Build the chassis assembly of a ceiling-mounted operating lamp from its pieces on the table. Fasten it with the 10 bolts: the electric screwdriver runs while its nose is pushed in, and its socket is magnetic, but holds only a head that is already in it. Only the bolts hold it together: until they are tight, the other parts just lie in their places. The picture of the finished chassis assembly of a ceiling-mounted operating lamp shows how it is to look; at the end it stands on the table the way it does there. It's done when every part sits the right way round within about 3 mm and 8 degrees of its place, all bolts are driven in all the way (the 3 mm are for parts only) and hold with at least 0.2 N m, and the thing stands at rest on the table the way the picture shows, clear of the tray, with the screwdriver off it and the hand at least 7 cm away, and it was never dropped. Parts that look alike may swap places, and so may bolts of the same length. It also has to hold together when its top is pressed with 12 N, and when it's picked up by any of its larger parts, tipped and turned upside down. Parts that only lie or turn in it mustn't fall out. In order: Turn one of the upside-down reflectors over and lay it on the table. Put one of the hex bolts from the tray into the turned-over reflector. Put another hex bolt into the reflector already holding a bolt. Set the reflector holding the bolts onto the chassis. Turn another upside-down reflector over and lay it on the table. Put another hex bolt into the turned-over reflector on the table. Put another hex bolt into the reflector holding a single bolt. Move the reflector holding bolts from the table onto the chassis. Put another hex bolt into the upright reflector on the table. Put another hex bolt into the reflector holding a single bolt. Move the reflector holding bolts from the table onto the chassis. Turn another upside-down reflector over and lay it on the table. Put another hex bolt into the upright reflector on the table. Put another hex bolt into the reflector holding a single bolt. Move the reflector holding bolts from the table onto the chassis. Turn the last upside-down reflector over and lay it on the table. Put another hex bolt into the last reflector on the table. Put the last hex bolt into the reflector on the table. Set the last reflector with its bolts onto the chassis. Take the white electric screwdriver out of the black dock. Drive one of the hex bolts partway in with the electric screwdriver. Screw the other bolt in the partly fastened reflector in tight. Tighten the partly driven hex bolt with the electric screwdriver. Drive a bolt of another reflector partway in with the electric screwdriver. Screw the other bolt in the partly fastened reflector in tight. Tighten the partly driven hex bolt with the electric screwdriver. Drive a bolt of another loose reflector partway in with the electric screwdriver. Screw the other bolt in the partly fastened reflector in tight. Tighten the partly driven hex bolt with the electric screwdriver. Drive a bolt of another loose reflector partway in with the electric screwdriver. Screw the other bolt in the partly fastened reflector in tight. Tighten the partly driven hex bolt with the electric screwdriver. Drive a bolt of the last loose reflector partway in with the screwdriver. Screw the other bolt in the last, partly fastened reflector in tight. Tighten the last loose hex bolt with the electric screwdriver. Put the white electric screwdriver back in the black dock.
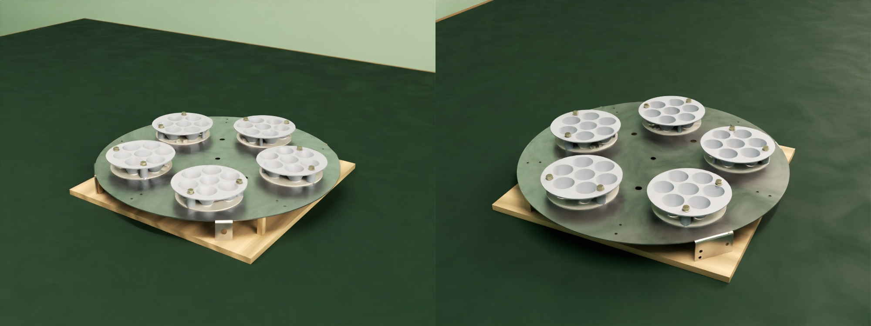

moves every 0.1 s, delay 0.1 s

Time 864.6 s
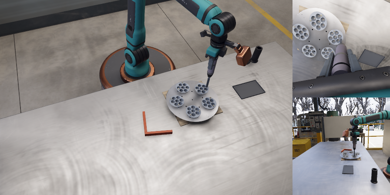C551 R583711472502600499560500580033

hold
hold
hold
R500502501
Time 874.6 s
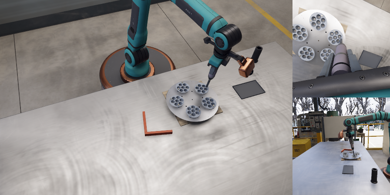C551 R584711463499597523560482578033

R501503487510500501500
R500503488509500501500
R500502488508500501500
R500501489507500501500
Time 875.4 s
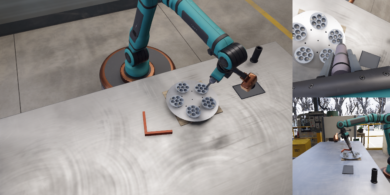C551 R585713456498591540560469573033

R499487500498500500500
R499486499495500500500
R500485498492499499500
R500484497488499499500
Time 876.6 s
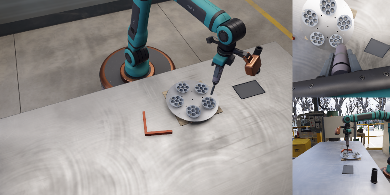C551 R585705452501600500560499580033

R499504501498500500500
hold
R499499501
R499499501
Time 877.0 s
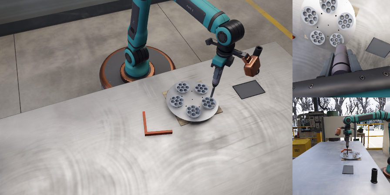C551 R585706452501600499560500580033

hold
hold
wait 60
R499498503
R498499505
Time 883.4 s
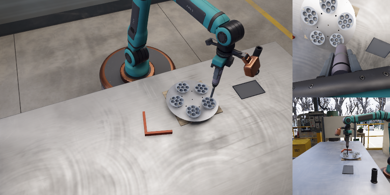C551 R585707452501600499560500580033

hold
R499499503
R499499501
R499500501
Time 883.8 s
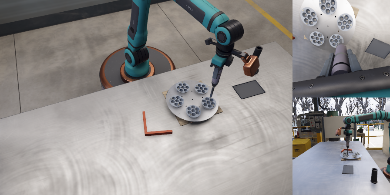C551 R585707453501600499560500580033

R499500501
R499501501
hold
R499500501
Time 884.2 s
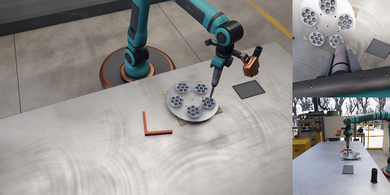C551 R585708453501600499560500580033

R499500501
hold
hold
R500499501
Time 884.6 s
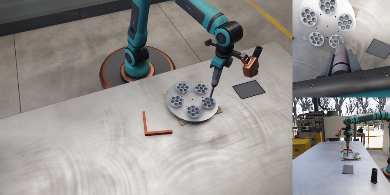C551 R585709453501600499560500580033

hold
hold
hold
hold
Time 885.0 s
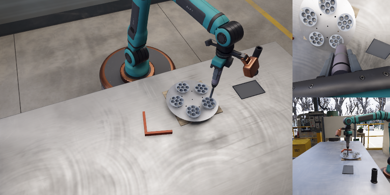C551 R585709453501600499560501580033

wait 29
R499500501
hold
R500500500
R500499499
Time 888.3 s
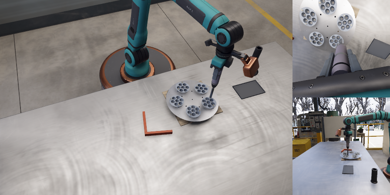C551 R585709453501600499560500580033

R501500498
R501500499
R502500501
R500499503
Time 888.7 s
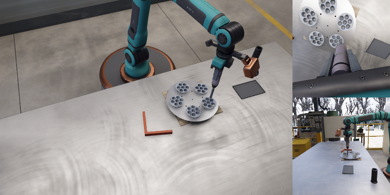C551 R586709452501600499560500580033

R500498504
R498498504
R497498503
R496498502
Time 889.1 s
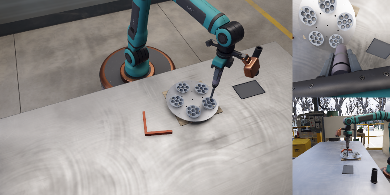C551 R586709453501600498560501580033

R496498500
R497498499
R498498498
R500498498
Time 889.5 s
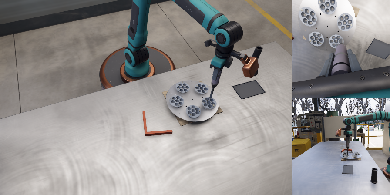C551 R585709452501600499560500580033

R501498499
R502498501
R501499502
R499499503
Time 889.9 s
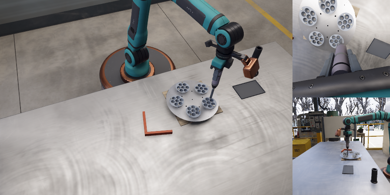C551 R585709452501600499560500580033

R499500502
hold
R499500501
R499501501
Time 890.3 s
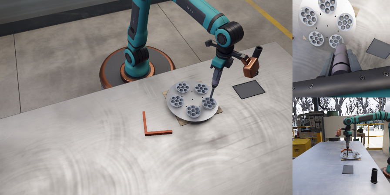C551 R585709452501600499560500580033

hold
hold
R499501501
hold
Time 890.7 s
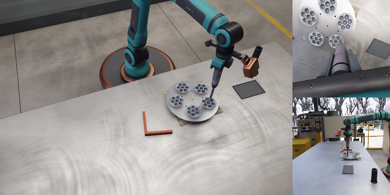C551 R585709452501600499560500580033

R499502501
hold
R499502500
R499502500
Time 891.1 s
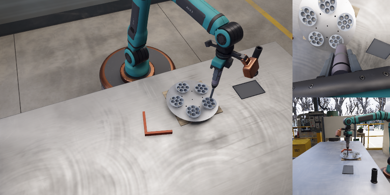C551 R585709453501600499560500580033

hold
R500502501
hold
R499502501
